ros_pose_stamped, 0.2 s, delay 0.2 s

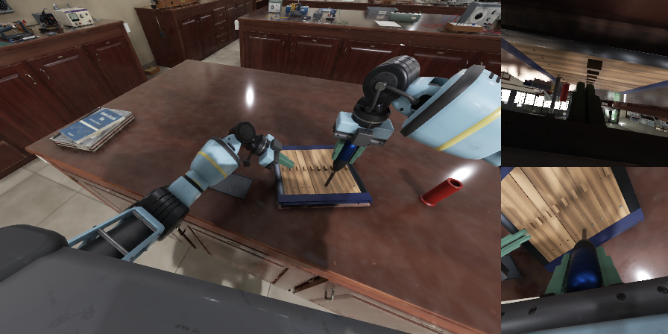R 575 -177 179, -1 0 -100, -11 -99 0, 35. L 619 -43 68, 7 -82 -57, 100 9 0, 2. Base. Head 12 50. Camera 199 15 522, 63 13 -76, 20 -98 0
right_pose: {position: {x: 0.5750, y: -0.1772, z: 0.1791}, orientation: {x: -0.998, y: 0.057, z: 0.005, w: 0.002}}
right_gripper: {position: 0.0348}
left_pose: {position: {x: 0.6193, y: -0.0435, z: 0.0683}, orientation: {x: 0.597, y: 0.654, z: -0.313, w: 0.342}}
left_gripper: {position: 0.0019}
base: {forward: 0.0000, left: 0.0000, turn_left: 0.000}
head: {pan: 0.202, tilt: 0.866}

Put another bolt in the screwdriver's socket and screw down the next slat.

right_pose: {position: {x: 0.5791, y: -0.1733, z: 0.1950}, orientation: {x: -0.997, y: 0.073, z: 0.005, w: 0.020}}
right_gripper: {position: 0.0249}
left_pose: {position: {x: 0.6191, y: -0.0434, z: 0.0684}, orientation: {x: 0.597, y: 0.654, z: -0.313, w: 0.342}}
left_gripper: {position: 0.0033}
